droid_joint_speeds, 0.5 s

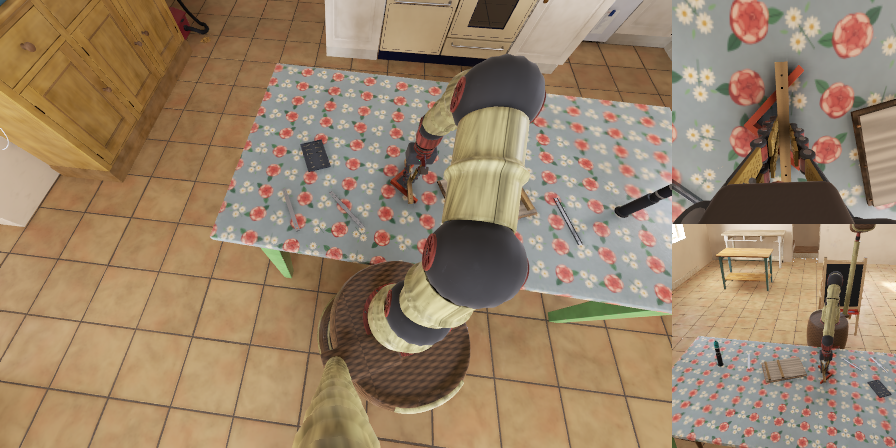R joints 32 10 55 80 0 35 -11, 485 -282 804, 1 -1 -100, -34 -94 1, 16. Torso joints 190. Base. Camera 33 169 1658, 38 -13 -91, -31 -95 0

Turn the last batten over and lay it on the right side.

[0.02, -0.08, -0.05, 0.04, 0.00, 0.08, -0.03, 1.00, 0.000, 0.000, 0.000, 0.000]
